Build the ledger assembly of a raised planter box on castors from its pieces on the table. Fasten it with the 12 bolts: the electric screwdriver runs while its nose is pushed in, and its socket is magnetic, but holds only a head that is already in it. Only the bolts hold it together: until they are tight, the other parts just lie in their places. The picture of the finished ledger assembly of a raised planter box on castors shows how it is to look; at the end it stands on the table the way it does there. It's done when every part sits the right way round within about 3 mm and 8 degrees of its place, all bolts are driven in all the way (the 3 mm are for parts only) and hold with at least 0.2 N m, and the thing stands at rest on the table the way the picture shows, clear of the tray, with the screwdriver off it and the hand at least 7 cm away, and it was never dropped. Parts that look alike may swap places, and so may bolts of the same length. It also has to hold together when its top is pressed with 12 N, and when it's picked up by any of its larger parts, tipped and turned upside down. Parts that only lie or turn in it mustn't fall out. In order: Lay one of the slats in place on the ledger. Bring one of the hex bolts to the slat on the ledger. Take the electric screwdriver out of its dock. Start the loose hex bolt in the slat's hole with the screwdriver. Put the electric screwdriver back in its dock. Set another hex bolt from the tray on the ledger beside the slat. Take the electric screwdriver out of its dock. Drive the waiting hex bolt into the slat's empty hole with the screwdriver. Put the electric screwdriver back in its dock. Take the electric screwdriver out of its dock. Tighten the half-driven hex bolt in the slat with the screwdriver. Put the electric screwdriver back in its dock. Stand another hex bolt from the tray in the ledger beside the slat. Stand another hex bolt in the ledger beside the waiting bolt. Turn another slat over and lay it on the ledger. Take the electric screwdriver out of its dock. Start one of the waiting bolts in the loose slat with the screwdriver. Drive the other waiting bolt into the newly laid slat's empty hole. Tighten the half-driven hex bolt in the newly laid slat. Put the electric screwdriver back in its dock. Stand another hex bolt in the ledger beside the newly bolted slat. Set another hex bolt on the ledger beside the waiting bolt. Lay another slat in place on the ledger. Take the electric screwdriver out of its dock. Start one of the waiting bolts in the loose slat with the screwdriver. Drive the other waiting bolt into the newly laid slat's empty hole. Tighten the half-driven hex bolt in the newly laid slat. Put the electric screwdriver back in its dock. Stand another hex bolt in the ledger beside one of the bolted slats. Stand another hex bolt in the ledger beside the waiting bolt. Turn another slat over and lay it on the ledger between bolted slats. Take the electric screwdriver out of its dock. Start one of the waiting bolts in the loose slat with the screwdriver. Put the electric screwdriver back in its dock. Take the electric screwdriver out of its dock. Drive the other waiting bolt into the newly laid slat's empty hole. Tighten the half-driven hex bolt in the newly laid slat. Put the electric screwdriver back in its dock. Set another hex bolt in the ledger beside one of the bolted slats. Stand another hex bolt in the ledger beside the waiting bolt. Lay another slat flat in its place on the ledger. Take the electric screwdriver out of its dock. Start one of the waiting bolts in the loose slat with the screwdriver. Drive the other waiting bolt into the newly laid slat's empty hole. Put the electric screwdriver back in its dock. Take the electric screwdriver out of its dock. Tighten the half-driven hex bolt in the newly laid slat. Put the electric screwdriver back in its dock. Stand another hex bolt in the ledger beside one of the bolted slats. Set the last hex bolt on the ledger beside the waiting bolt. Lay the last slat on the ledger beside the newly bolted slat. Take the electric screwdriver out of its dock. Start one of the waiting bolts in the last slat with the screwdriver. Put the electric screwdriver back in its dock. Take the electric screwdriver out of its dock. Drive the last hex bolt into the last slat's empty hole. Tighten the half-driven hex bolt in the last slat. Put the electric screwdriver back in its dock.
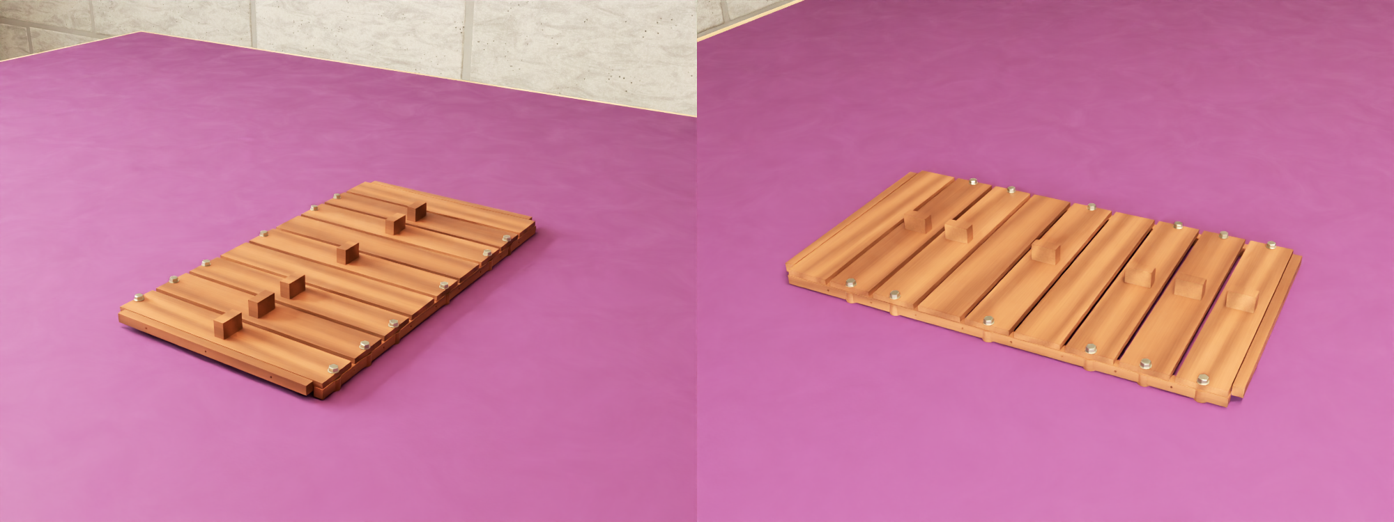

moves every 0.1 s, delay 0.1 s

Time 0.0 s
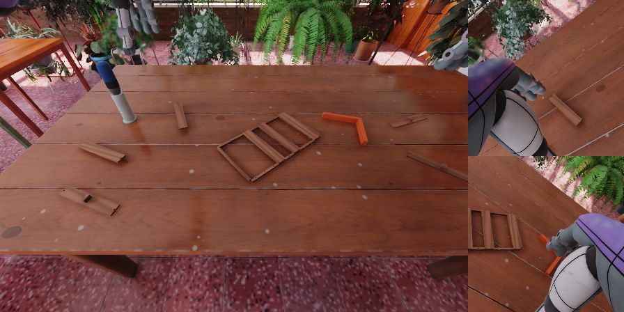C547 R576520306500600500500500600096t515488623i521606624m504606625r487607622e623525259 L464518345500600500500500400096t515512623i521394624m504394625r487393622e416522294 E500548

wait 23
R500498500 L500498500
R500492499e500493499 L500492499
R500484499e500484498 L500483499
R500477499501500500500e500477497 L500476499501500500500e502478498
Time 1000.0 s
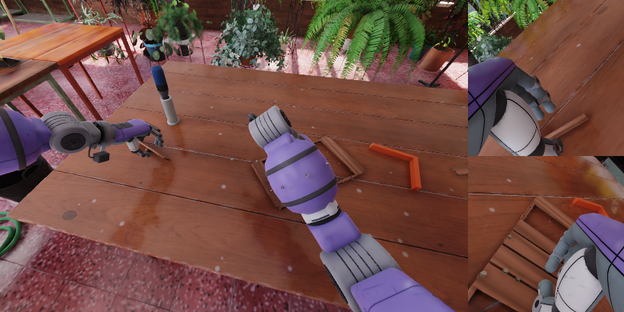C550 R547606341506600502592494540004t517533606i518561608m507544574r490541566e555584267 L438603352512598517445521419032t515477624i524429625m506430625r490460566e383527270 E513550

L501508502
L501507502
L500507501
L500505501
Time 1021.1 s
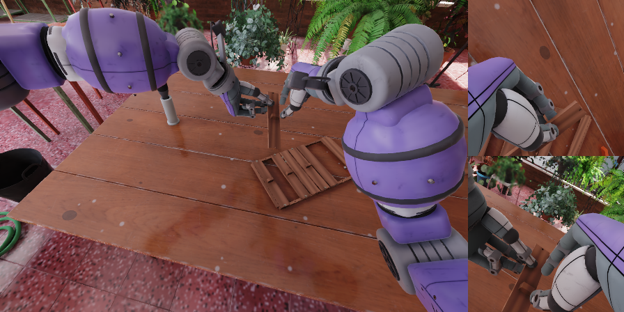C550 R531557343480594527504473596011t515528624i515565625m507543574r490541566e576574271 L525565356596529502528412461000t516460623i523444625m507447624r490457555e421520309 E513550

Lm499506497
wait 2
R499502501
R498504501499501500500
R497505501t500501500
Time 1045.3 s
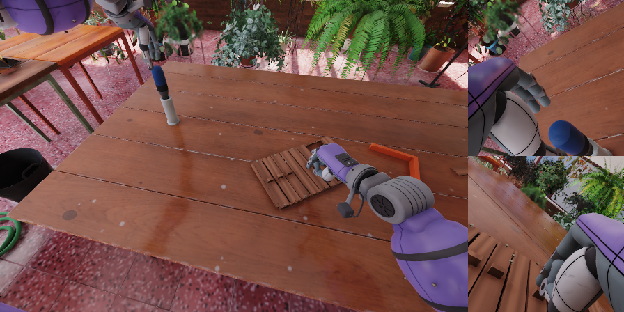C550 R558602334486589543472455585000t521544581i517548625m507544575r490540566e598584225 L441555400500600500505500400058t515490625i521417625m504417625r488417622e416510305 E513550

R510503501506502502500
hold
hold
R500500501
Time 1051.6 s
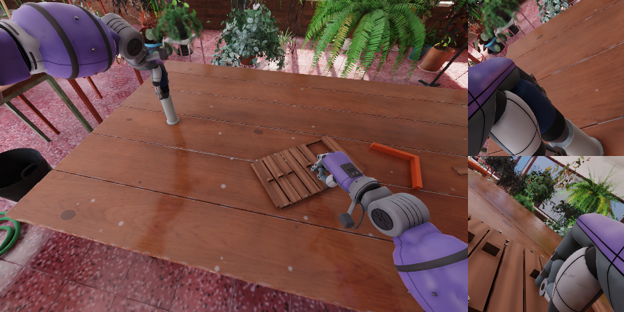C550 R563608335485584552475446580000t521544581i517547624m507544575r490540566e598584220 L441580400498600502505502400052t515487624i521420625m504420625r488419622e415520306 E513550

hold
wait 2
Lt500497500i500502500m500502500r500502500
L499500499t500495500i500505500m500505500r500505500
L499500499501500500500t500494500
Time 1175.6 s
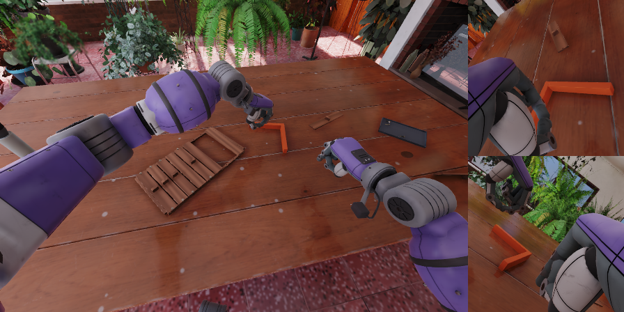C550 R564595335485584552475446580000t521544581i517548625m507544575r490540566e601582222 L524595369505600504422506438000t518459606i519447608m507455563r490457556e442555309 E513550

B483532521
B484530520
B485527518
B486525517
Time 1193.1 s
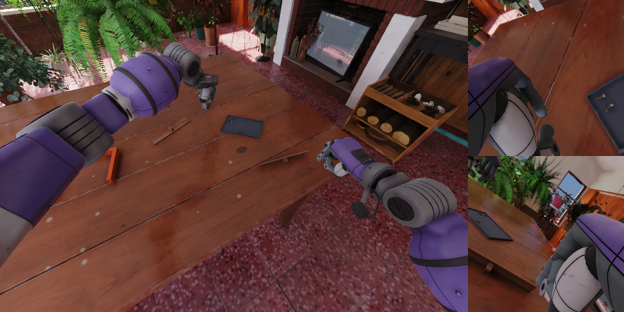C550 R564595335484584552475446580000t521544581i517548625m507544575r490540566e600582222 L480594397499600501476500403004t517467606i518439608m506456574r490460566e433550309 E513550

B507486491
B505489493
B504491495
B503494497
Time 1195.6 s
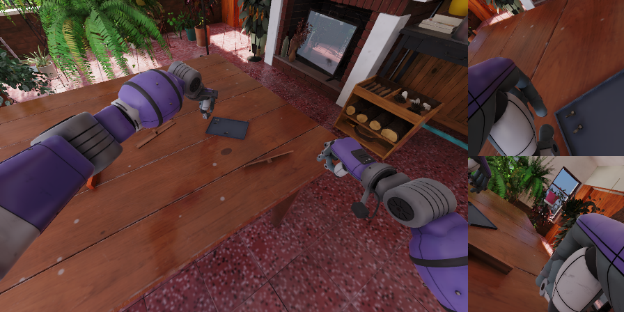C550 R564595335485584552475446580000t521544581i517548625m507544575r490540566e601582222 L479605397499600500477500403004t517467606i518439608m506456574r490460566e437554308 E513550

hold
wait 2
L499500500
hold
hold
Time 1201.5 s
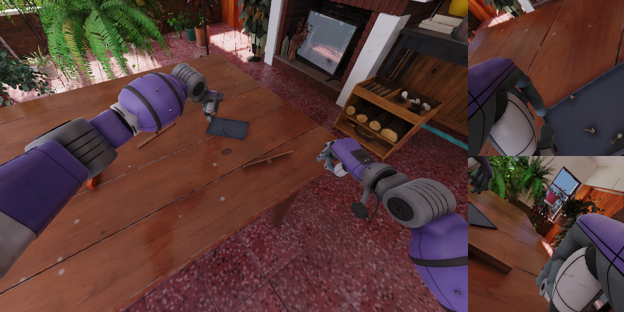C550 R564595335485584552475446580000t521544581i517548625m507544575r490540566e601582222 L483605393500600500477501403005t517467607i518438608m506456574r490460566e434556307 E513550

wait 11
L500498499
L499491497500501500500
L497486493500504500500
L494488481500510500500
L492493471501514499500
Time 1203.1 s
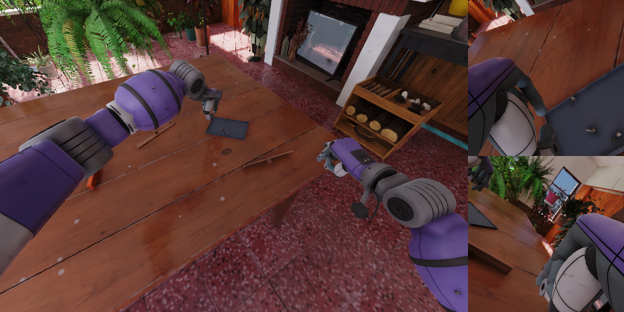C550 R564595335484584552475446580000t521544581i517548625m507544575r490540566e601582222 L483601391500600501474501403005t517467607i518438608m506456574r490460566e432555307 E513550

L491496467501517499500
L492497468501518499500
L492497471500518499500e470495485
L493497477500518498500
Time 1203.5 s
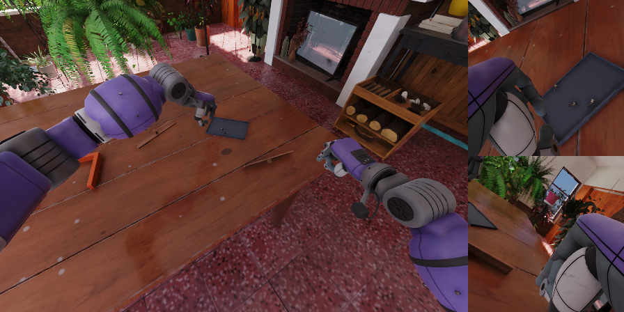C550 R564595335484584552475445580000t521544581i517548625m507544575r490540566e601582222 L480599380501600502456503410005t517467607i518438608m506456574r490460566e418556300 E513550

L495497483500518498500
L497497489501518499500
L498497497501518499500
L498497505500518499500
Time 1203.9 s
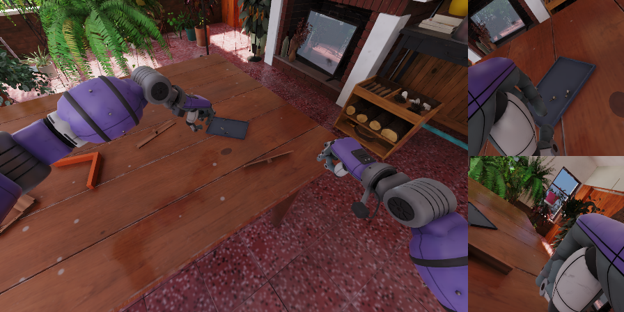C550 R564595335484584552475445580000t521544581i517548625m507544575r490540566e601582222 L478598371503600503434505425005t517467607i518438608m506456574r490460566e410554296 E513550

L501496512500518499500
L502496517501518499500
L502497518501517499500
L502497518501516499500
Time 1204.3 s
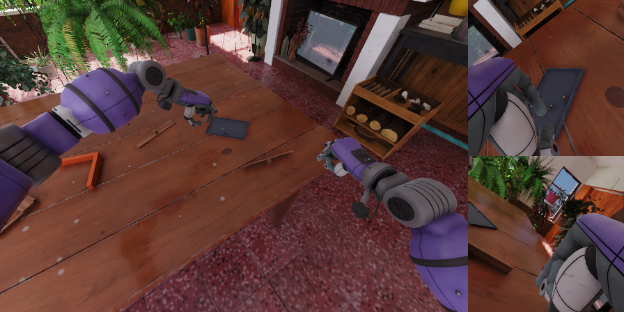C550 R564595335485584552475446580000t521544581i517548625m507544575r490540566e601582222 L478596375506600503415506448005t517467607i518438608m506456574r490460566e415553300 E513550

L502498515502513499500
L502499510501508499500
L501499505501504500500
hold
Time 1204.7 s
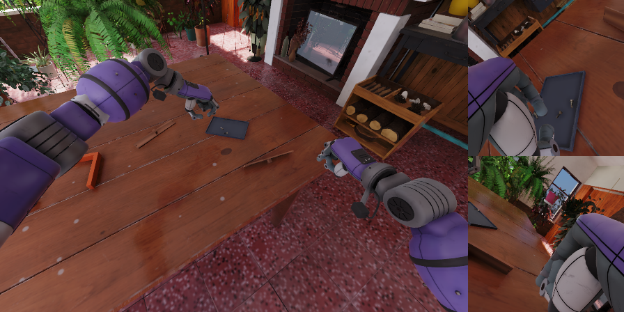C550 R564595335485584552475446580000t521544581i517548625m507544575r490540566e601582222 L478595381508600503407509465005t517467607i518438608m506456574r490460566e425551305 E513550

hold
hold
hold
B505497500
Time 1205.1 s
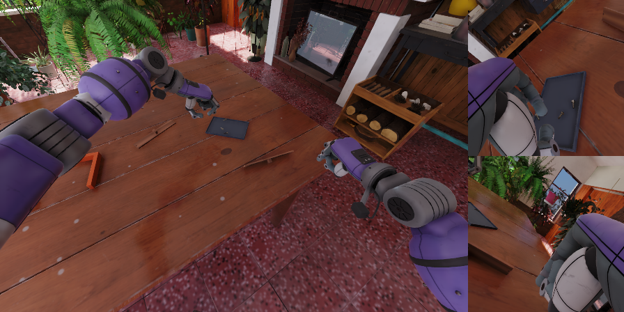C550 R564595335485584552475446580000t521544581i517548625m507544575r490540566e601582222 L478595381508600504406509466005t517467607i518438608m506456574r490460566e425551306 E513550

B515489501
B525481502
L503502502 B530477502
B527480502
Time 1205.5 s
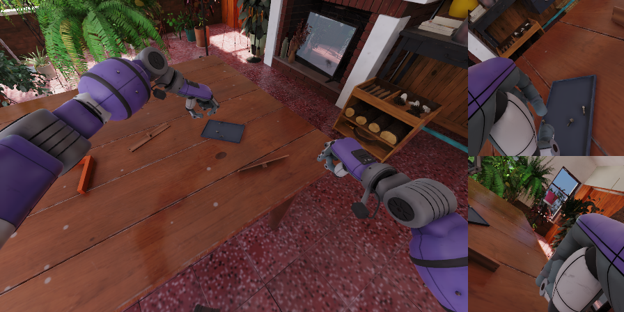C550 R564595335485584552476446580000t521544581i517548625m507544575r490540566e600582220 L478595381508600504406509466005t517467607i518438608m506456574r490460566e424551305 E513550

B518487501
hold
hold
hold
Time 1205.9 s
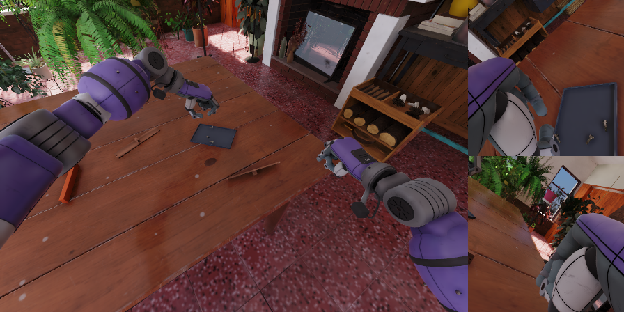C550 R564595335484584552475446580000t521544581i517548625m507544575r490540566e601581221 L478595381507600503406508466005t517467607i518438608m506456574r490460566e425551305 E513550

hold
L501501501
hold
hold
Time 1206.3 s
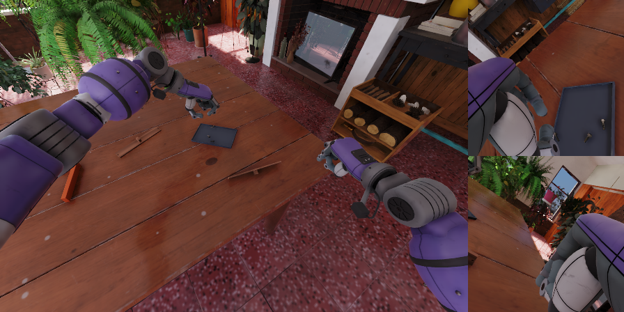C550 R564595335485584552475446580000t521544581i517548625m507544575r490540566e601582221 L478595381508600504406508466005t517467607i518438608m506456574r490460566e425551306 E513550

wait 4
L499495500
L499492500
L499503499
L499520498
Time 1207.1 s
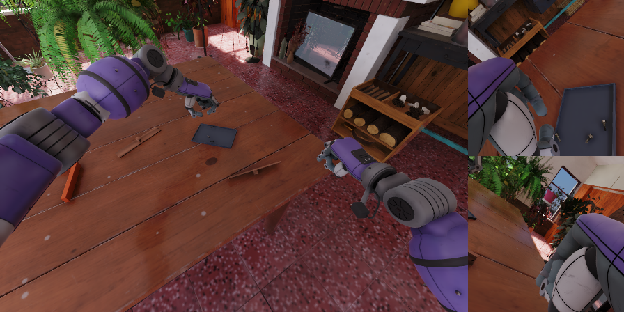C550 R564595335485584552475446580000t521544581i517548625m507544575r490540566e601582222 L478594381508600504406509466005t517467607i518438608m506456574r490460566e425550306 E513550

L500530497
L500530498
L500525498
L500518498
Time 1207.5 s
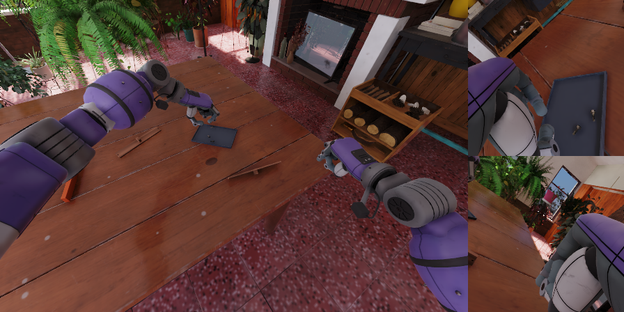C550 R564595335485584552475446580000t521544581i517548625m507544575r490540566e601582222 L478604380508600504406509466005t517467607i518438608m506456574r490460566e426555304 E513550

L500509499
L500504500
hold
hold
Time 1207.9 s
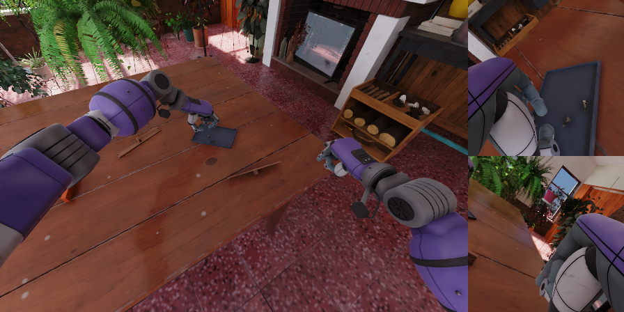C550 R564595335485584552475446580000t521544581i517548625m507544575r490540566e601582222 L478609380508600504406509466005t517467607i518438608m506456574r490460566e427557304 E513550

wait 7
L501501499
L502503498
L502504497
L502504496
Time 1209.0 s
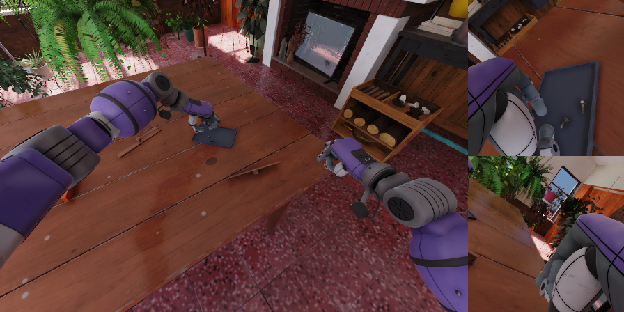C550 R564595335485584552475446580000t521544581i517548625m507544575r490540566e601582222 L478609379508600504406508466005t517467607i518438608m506456574r490460566e427557304 E513550

L502503496
L503503497
L502504497
L502504497
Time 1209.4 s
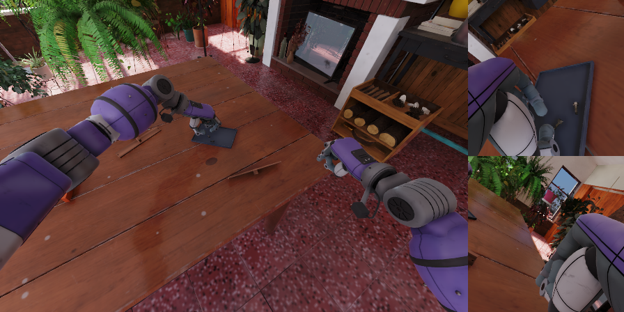C550 R564595335485584552475446580000t521544581i517548625m507544575r490540566e601582222 L479611378508600504406508466005t517467607i518438608m506456574r490460566e426558303 E513550

L501504497
L501504498
L500505499
L501506500
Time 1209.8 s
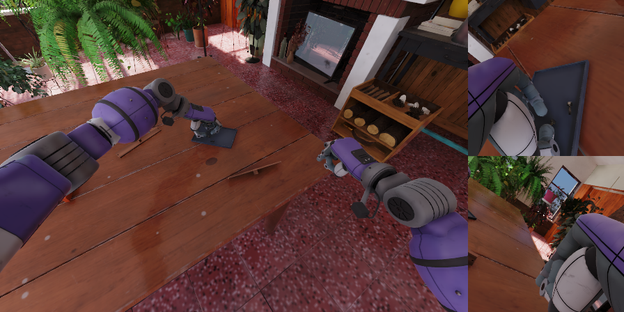C550 R564595335485584552475446580000t521544581i517548625m507544575r490540566e601582222 L480613377508600504406508466005t517467607i518438608m506456574r490460566e426559302 E513550

L501506500
L500505500
L500500500
Lt500501500
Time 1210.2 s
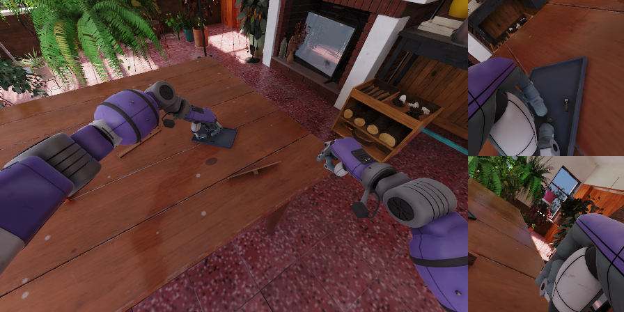C550 R564595335485584552475445580000t521544581i517548625m507544575r490540566e601582222 L480614377508600504406509466004t517466606i518438608m506456574r490460566e427560302 E513550

hold
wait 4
L499501500499500500500i500501499
L499503500t500497499i500504498m500500499r500500499
L499504500t501496499m500500497r500500497
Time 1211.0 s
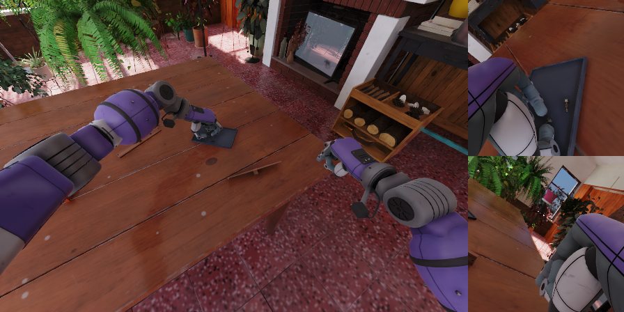C550 R564595335485584552475446580000t521544581i517548625m507544575r490540566e601582222 L480614377508600503406508466005t517467606i518439608m506456574r490460566e427560302 E513550

Li501504498
Lt500497500m500500497r500500497
Lm500500497r500500497
Lt500499500i500502500m500500497r500500497
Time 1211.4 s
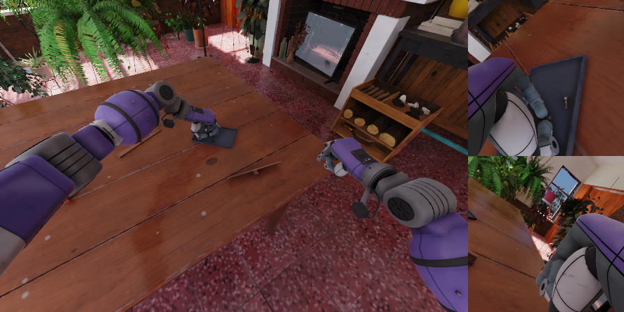C550 R564595335485584552475446580000t521544581i517548625m507544575r490540566e601582222 L480615377508600503406508466000t518463604i519443606m506456571r490460563e427560302 E513550

L500502500500500499500t500499500m500500497r500500497
Lt500499500i500502500m500500497r500499497
L500501500t500499501m500500497
Lt500499501i500502500m500500497r500499498
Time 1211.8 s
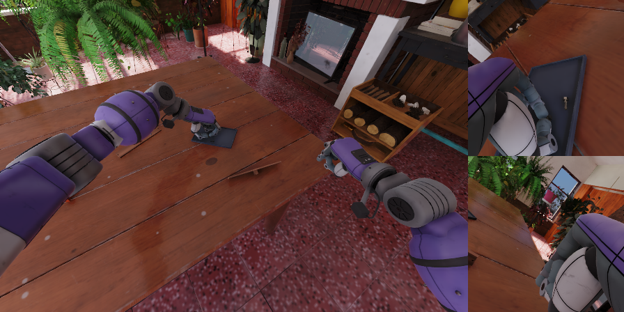C550 R564595335485584552475446580000t521544581i517548625m507544575r490540566e601582222 L480615377509600503406509466000t518461603i519445606m506456567r490460559e427561302 E513550

Lr500499498
Lt500498500m500499498
Li500502500r500499499
Lr500499499
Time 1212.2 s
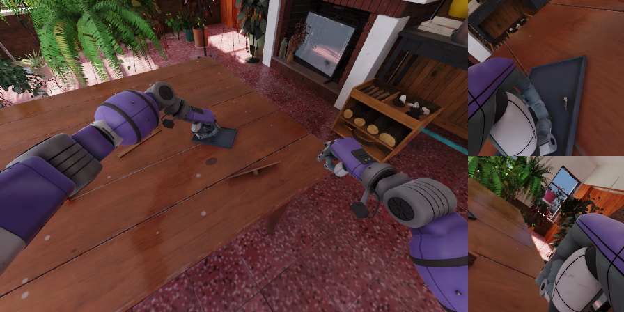C550 R564595335485584552475446580000t521544581i517548625m507544575r490540566e601582222 L480615377509600503406509466000t518460604i519446606m507456564r490458557e427561302 E513550

L500501500
Lm500500501
L499500500t500498500r500500501
L499499500m500500502r500501502
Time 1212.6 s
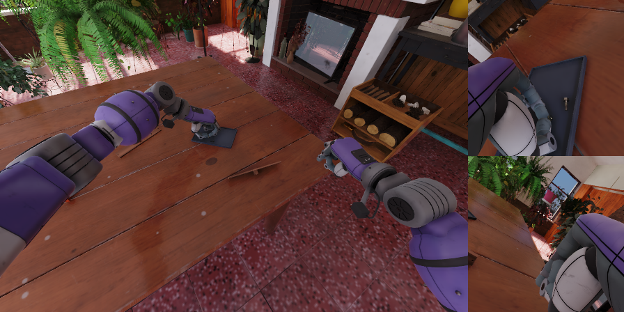C550 R564595335485584552475446580000t521544581i517548625m507544575r490540566e601582222 L480615377509600503406509466000t517460604i519446606m507455563r490457556e427560302 E513550

hold
L500499500i501503499
L500498501
L500498501t501498500
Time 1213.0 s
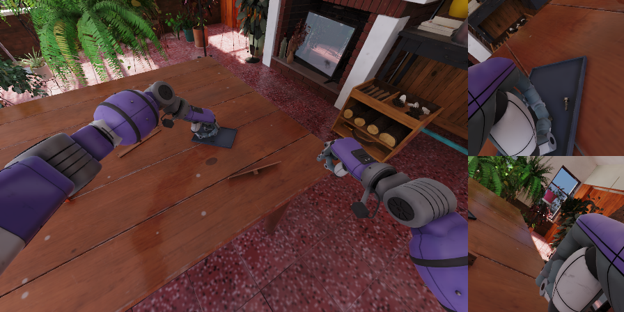C550 R564595335485584552475446580000t521544581i517548625m507544575r490540566e601582222 L480615377509600503406509466000t517460605i519447607m507455565r490458558e427560302 E513550

L501497501t501497499i500503498
L501496500m500500499r500499499
L500494499
L500493499m500500498
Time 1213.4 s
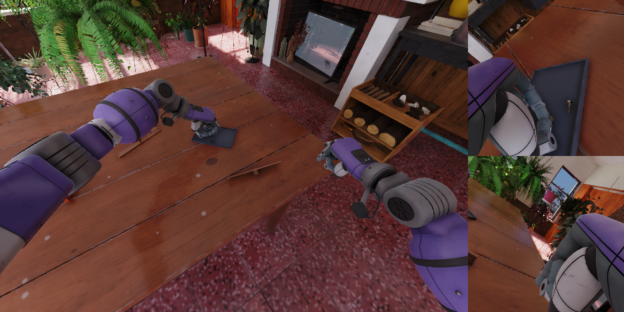C550 R564595335485584552475446580000t521544581i517548625m507544575r490540566e601582222 L480613377509600503406509466000t518460605i519447607m507455565r490458557e427560302 E513550

L500492500r500500499
L501491501
L500493501
L500497500
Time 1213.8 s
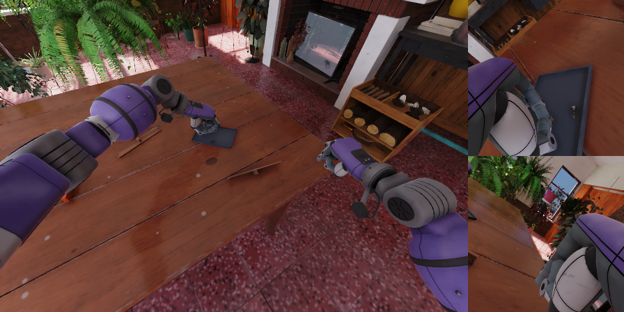C550 R564595335485584552475446580000t521544581i517548625m507544575r490540566e601582222 L480610377509600503406509466000t518460605i519447607m507455563r490457556e426559302 E513550

hold
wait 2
Li501504498
L501498500
L504491499500499500500
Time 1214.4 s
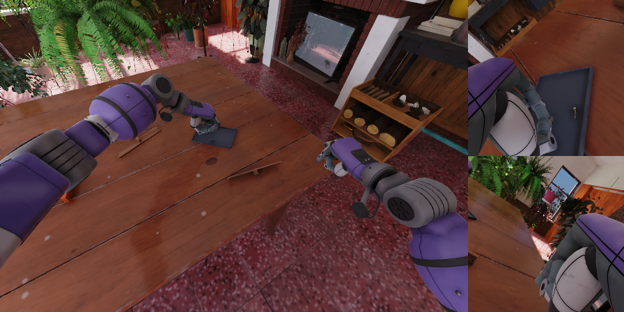C550 R564595335485584552475446580000t521544581i517548625m507544575r490540566e601582222 L480609377509600503406509466000t518460605i519447607m507455563r490457556e425559302 E513550

L510484497500497501500
L525483494500495501500t500496499
L540486491499493500500
L548489489499491500500
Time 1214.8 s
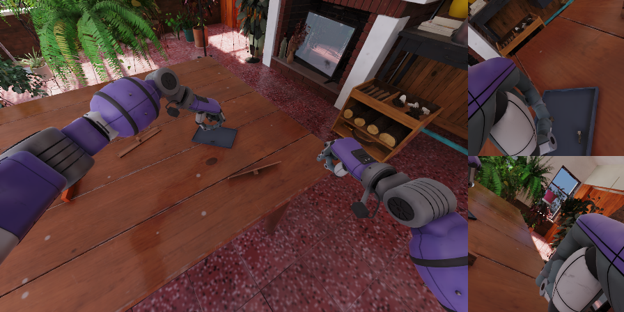C550 R564595335485584552475446580000t521544581i517548625m507544575r490540566e601582222 L487603375508600503408508461000t518459605i519447607m507455563r490457556e425558302 E513550

L547491488500490501500
L547491489500491501500e516499507
L548490489500491500500
L545489490500491500500
